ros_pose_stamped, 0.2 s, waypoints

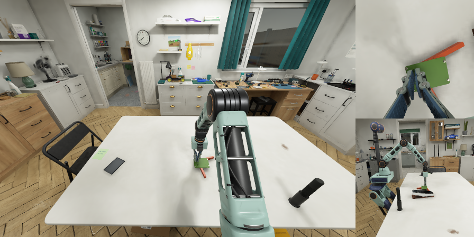R 549 12 45, 0 1 -100, 2 -100 -1, 5. Base. Head 1 33. Camera 9 136 726, 84 1 -54, 1 -100 0
pose: {position: {x: 0.5493, y: 0.0122, z: 0.0449}, orientation: {x: -1.000, y: -0.009, z: 0.002, w: 0.004}}
gripper: {position: 0.0046}
base: {forward: 0.0000, left: 0.0000, turn_left: 0.000}
head: {pan: 0.015, tilt: 0.574}

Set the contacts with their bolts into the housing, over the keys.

pose: {position: {x: 0.5493, y: 0.0102, z: 0.0549}, orientation: {x: -1.000, y: -0.003, z: 0.002, w: 0.005}}
gripper: {position: 0.0000}
base: {forward: 0.0000, left: -0.0005, turn_left: 0.000}
head: {pan: 0.015, tilt: 0.573}
